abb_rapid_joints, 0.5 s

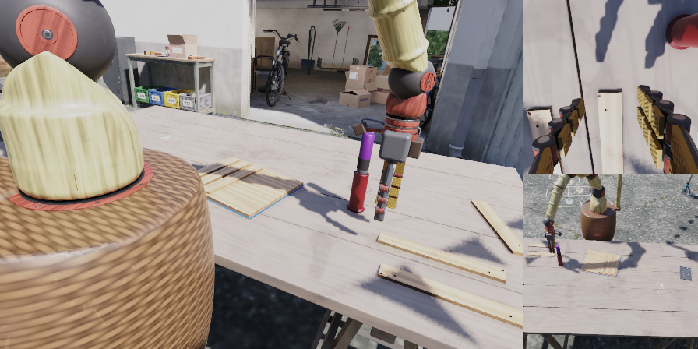R joints 40 26 37 85 0 32 52, 472 -375 86, 0 0 -100, 100 -5 0, 62. Torso joints 255. Base. Camera -223 -411 437, 82 41 -41, 46 -89 4
MoveAbsJ [40.4,26.0,36.8,84.5,0.0,32.2,52.1], vmax, fine, tool0;
g_MoveTo 62.5;
Set_torso [255.0];
Set_base [0.0,0.0,0.0];

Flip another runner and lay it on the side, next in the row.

MoveAbsJ [41.0,30.6,38.2,82.2,0.0,28.6,51.4], vmax, fine, tool0;
g_MoveTo 52.5;
